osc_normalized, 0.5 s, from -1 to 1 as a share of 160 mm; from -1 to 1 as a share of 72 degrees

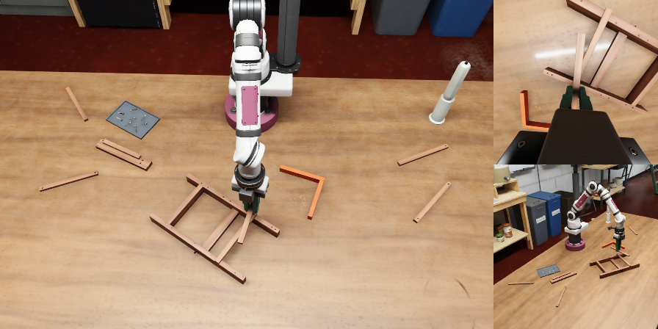R 382 20 84, 1 1 -100, -24 -97 -1, 12. Camera 903 62 1084, -55 -5 -84, -6 100 -3

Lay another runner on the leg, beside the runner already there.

[0.183, -0.284, -0.133, 0.002, -0.003, -0.175, 0.78]
